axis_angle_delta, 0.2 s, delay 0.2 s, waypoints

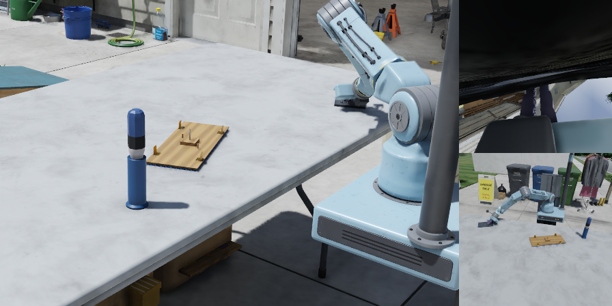R 510 -567 17, 64 -51 -57, 62 79 0, 6. Base. Camera -467 1405 680, 55 -75 -37, -80 -60 4

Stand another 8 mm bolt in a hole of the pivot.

position: 0.0 0.0 0.6; rotation: 0.00 0.01 -1.00 0.9; gripper: 0.0
base: 0.0 -0.1 0.0
